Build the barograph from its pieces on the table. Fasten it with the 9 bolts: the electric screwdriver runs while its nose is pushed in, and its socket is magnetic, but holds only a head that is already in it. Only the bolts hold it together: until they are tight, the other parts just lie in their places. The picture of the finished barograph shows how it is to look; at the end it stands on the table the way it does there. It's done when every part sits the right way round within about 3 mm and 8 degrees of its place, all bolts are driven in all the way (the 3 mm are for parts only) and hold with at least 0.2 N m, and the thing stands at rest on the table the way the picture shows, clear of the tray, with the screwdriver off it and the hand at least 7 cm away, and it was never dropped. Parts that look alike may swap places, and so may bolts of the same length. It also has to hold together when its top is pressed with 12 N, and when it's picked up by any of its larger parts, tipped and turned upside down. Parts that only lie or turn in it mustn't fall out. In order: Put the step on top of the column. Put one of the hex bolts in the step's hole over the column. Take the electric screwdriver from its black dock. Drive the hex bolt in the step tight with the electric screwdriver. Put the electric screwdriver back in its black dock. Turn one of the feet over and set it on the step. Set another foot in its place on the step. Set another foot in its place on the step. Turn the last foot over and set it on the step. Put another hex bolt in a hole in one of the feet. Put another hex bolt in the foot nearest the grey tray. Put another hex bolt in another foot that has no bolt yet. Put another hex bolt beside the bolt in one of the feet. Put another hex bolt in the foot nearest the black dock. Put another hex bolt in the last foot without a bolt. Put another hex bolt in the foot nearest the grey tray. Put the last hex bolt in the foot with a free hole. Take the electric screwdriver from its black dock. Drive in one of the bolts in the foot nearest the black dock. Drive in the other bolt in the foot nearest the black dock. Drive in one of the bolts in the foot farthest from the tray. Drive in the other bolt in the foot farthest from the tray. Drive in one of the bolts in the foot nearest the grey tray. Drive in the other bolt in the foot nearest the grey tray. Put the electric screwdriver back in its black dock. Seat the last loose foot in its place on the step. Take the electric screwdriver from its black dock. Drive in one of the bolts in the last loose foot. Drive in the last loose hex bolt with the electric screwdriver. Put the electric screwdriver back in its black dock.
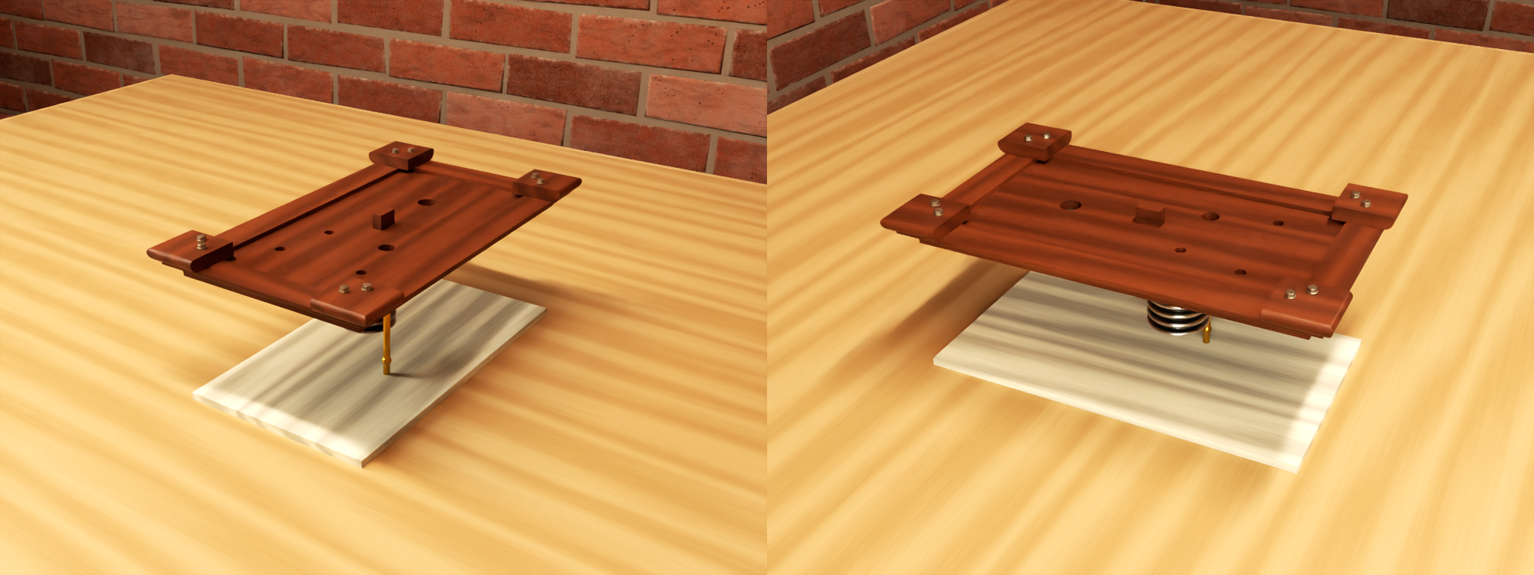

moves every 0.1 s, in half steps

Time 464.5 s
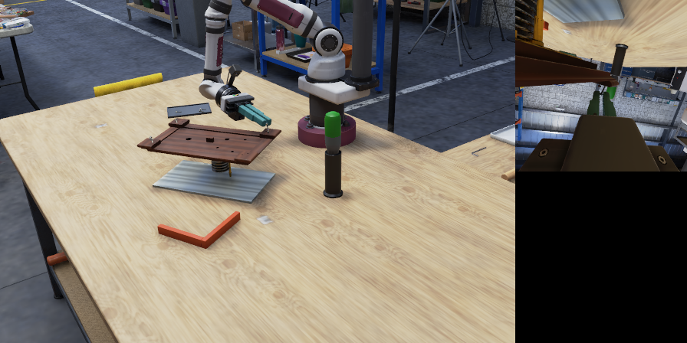C527 R496635572559514421579511561006

R499502498
R500504500
R500506500
hold
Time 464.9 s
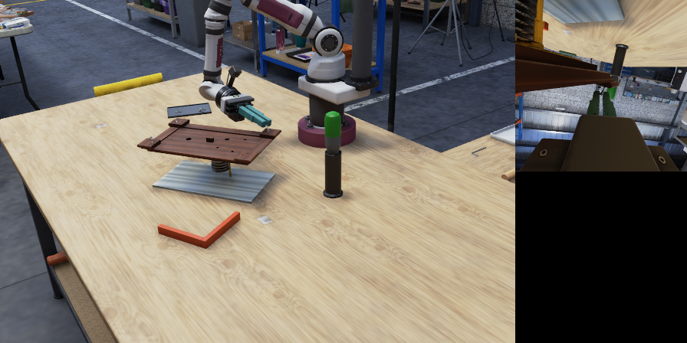C527 R496636572559514421579511561006

hold
hold
hold
hold
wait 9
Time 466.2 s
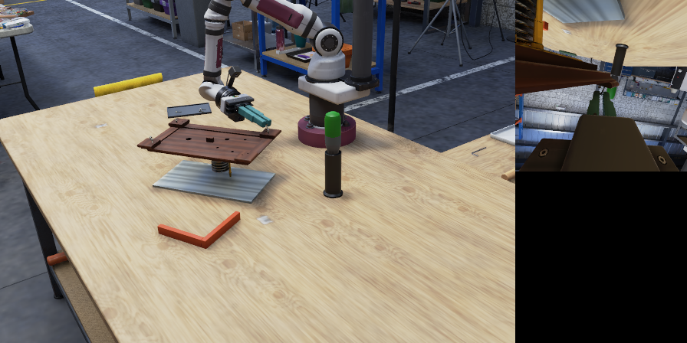C527 R496636572559513421579511561006

R498504501
R498500501
R498496501
hold
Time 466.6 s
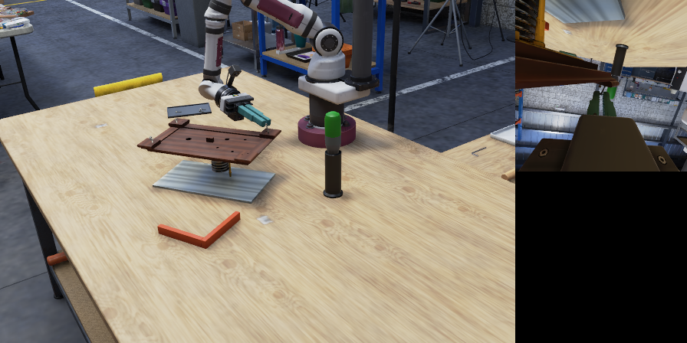C527 R495635572559514421579511561006

hold
R502502499
R502504499
R502504499
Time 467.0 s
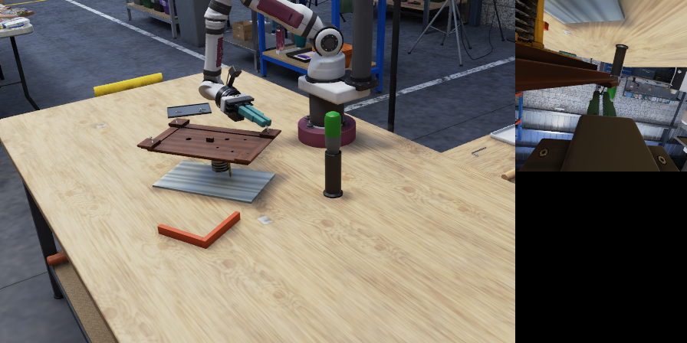C527 R496636572559514421579511561006

R500504500
hold
hold
hold
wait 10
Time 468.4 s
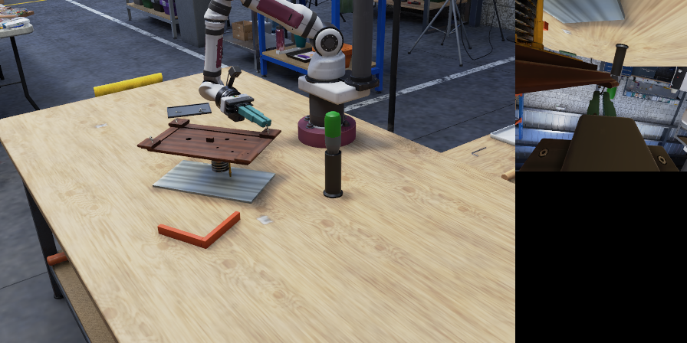C527 R496636572559513421579511561006

hold
R500502500
R500498500
R500496500
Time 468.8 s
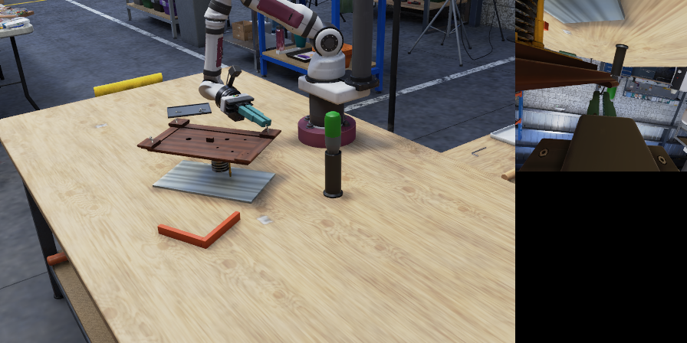C527 R496636572559514421579511561006

hold
R500500500
R497504499
R497506499
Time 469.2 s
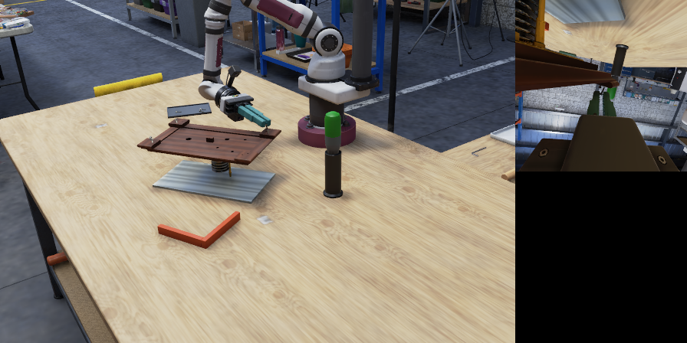C527 R495636572559514421579511561006

R500506500
hold
hold
hold
